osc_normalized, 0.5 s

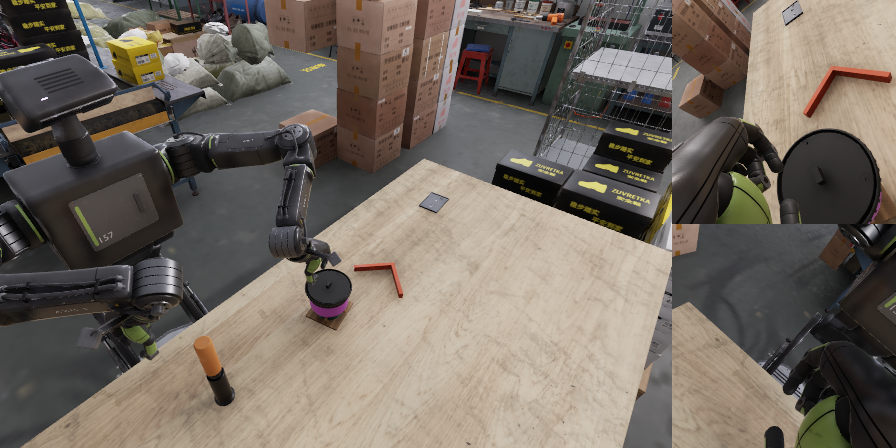R 417 -138 278, 5 -11 -99, -98 -21 -3, 20, tips 18 23 112, 17 73 115, 6 43 81, -9 41 66, -21 39 59. L 469 287 164, 0 -1 -100, 28 -96 1, 16, tips 18 -25 106, 17 -68 108, 6 -43 74, -10 -41 66, -21 -39 59. Base. Camera 940 -180 884, -51 58 -64, 76 65 -1

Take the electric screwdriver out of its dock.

[0.000, 0.000, 0.000, 0.000, 0.000, 0.000, -1.00, -0.018, -0.171, 0.013, 0.042, 0.144, 0.004, 0.004, 0.380, 0.186, 0.000, 0.000, 0.000, 0.000, 0.000, 0.000, 0.000, 0.000, 0.000, 0.000, 0.000, 0.000, 0.67, 0.000, 0.000, 0.000, 0.000, 0.000, 0.000, 0.000, 0.000, 0.000, 0.000, 0.000, 0.000, 0.000, 0.000, 0.000, 0.000, 0.000, 0.000]
